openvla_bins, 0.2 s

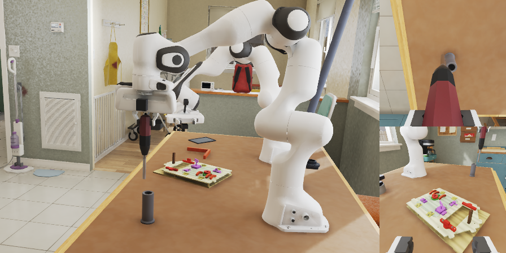R -14 -22 1967, 18 31 -94, -98 0 -19, 60. L -147 -17 1245, -5 97 23, 98 8 -16, 34. Camera 590, 4 -98 -22

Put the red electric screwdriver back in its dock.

128 128 128 128 128 128 193 136 132 108 128 128 128 0
